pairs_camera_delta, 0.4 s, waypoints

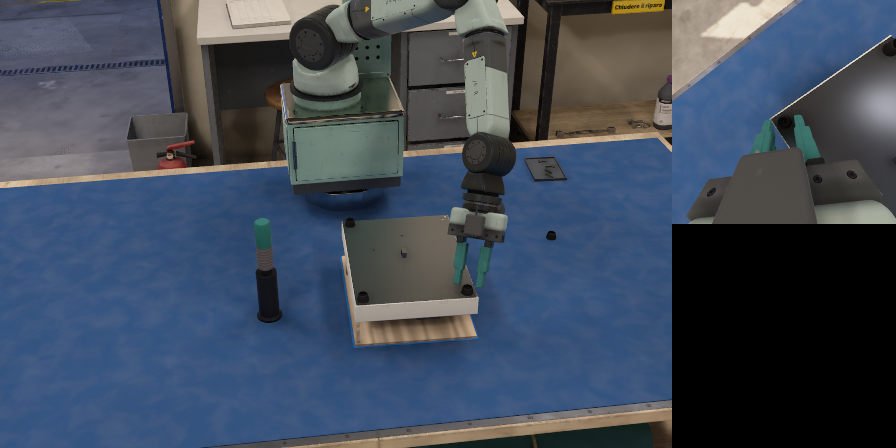R 238 98 1579, -15 99 3, -94 -15 32, 30. Camera 1024, -3 -85 -52

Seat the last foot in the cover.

position x=+31 y=-34 z=+30 rotation rx=+4.2 ry=-2.5 rz=-3.2
